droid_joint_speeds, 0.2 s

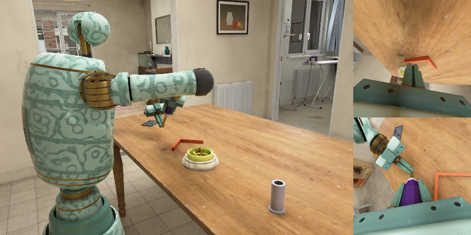R joints 104 25 -96 103 -94 55 5, 478 60 184, 1 62 -79, 82 -45 -35, 32. L joints 75 57 -79 106 125 -62 142, 479 144 91, 0 -69 -72, 100 0 0, 4. Torso joints 246. Base. Camera -106 -1048 486, 48 84 -26, 86 -50 -4

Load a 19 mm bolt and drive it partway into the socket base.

[0.00, 0.00, 0.00, 0.00, 0.00, 0.00, 0.00, 0.80, 0.00, -0.01, 0.00, -0.02, 0.00, -0.01, -0.01, 0.83, 0.000, 0.000, 0.000, 0.00]
